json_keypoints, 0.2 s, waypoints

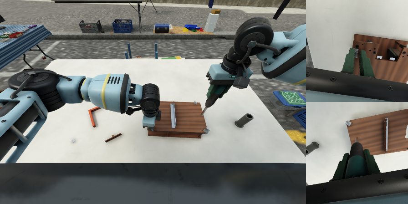R 446 -243 290, -1 -1 -100, 0 100 -1, 32. L 403 11 115, -1 0 -100, 99 -14 -1, 13. Base. Camera 156 0 609, 62 0 -78, 0 -100 0
{"right": {"points": [446.5, -242.4, 409.5, 445.7, -269.5, 289.7, 445.8, -217.1, 289.3]}, "left": {"points": [403.7, 10.6, 235.4, 418.9, 8.8, 115.3, 386.5, 13.4, 115.6]}, "base": [0.0, 0.0, 0.000]}

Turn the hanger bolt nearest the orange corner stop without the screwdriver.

{"right": {"points": [446.1, -242.4, 410.7, 445.5, -253.0, 290.8, 445.5, -233.0, 290.6]}, "left": {"points": [403.6, 10.6, 232.4, 418.9, 8.7, 112.3, 386.5, 13.4, 112.5]}}
